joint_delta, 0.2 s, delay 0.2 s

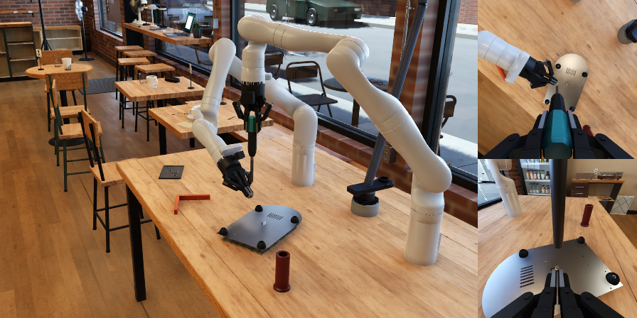R joints -27 53 -31 111 -46 49 143, 434 -113 883, -15 85 -51, 98 18 0, 2. L joints 35 40 -37 44 24 102 74, 429 -88 1128, 0 1 -100, -71 70 0, 27. Camera 1146 1254 1576, -42 -84 -35, -90 44 0

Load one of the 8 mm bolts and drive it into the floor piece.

R500500500500500500500498 L484501483551507458484490
